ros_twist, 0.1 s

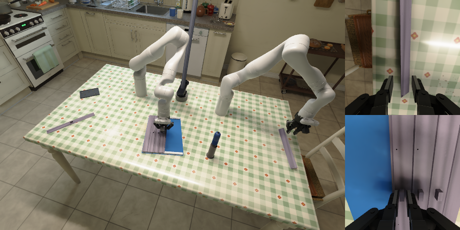R 402 -18 803, 0 -1 -100, 24 -97 1, 14. L 196 773 862, 0 0 -100, 11 -99 0, 34. Camera 1116 223 1705, -68 -18 -71, -29 96 4

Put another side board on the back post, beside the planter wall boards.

right_twist: {linear: {x: 0.000, y: 0.000, z: 0.040}, angular: {x: 0.00, y: 0.00, z: 0.00}}
right_gripper: {position: 0.018}
left_twist: {linear: {x: 0.000, y: 0.000, z: 0.000}, angular: {x: 0.00, y: 0.00, z: 0.00}}
left_gripper: {position: 0.034}
